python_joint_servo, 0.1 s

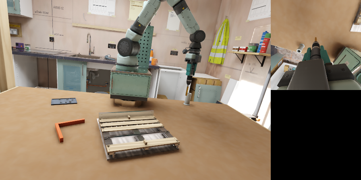R joints -58 23 23 118 -13 41 58, 94 373 1025, 1 2 -100, 51 -86 -1, 31. Camera 1062 -43 1160, -96 8 -27, 5 99 11
arm.servo_j([-1.005, 0.395, 0.406, 2.053, -0.233, 0.713, 1.019])
arm.gripper.move(0.031)

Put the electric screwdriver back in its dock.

arm.servo_j([-1.161, 0.431, 0.379, 1.969, -0.225, 0.769, 1.263])
arm.gripper.move(0.000)
